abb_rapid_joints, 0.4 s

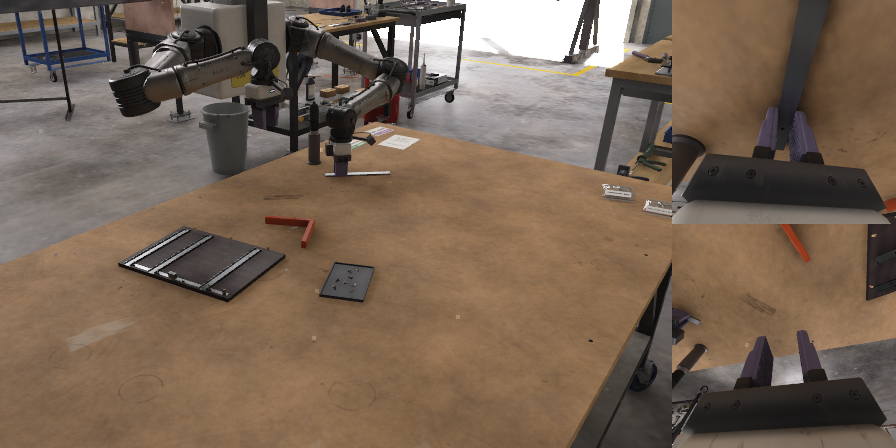R joints 77 61 -66 122 91 -104 60, 429 -289 249, 1 0 -100, 0 -100 0, 32. L joints 72 25 -100 109 68 -79 136, 415 47 15, 1 0 -100, 74 -68 0, 18. Torso joints 279. Base. Camera 1571 -1389 705, -57 70 -43, 77 64 2
T_ROB_R: MoveAbsJ [76.9,60.8,-65.8,122.1,91.2,-104.2,59.9], vmax, fine, tool0;
T_ROB_R: g_MoveTo 32.4;
T_ROB_L: MoveAbsJ [71.8,24.7,-100.3,109.0,67.9,-79.3,135.6], vmax, fine, tool0;
T_ROB_L: g_MoveTo 17.8;
Set_torso [278.7];
Set_base [0.0,0.0,0.0];

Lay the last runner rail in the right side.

T_ROB_R: MoveAbsJ [76.3,60.9,-64.9,121.8,92.4,-102.3,59.7], vmax, fine, tool0;
T_ROB_R: g_MoveTo 40.4;
T_ROB_L: MoveAbsJ [75.0,25.8,-96.9,112.5,71.9,-82.0,135.7], vmax, fine, tool0;
T_ROB_L: g_MoveTo 9.9;
